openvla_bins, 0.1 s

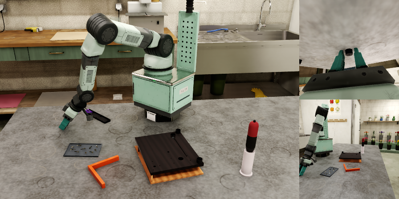R -424 126 1433, -56 71 42, -16 40 -90, 32. Camera 712, 0 -92 -40

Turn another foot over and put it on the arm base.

128 128 128 128 128 128 0
